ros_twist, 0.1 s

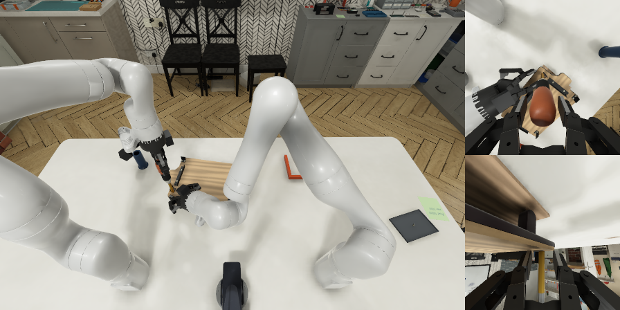R 309 204 868, 52 62 -59, -77 64 0, 34. L 336 227 1024, -1 1 -100, 87 49 -1, 50. Camera -84 -1 1581, 63 -1 -77, -1 -100 0

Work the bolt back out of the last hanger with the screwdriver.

right_twist: {linear: {x: 0.000, y: 0.000, z: 0.000}, angular: {x: 0.00, y: 0.00, z: 0.00}}
right_gripper: {position: 0.034}
left_twist: {linear: {x: -0.003, y: -0.001, z: -0.014}, angular: {x: -0.01, y: -0.01, z: -0.87}}
left_gripper: {position: 0.050}
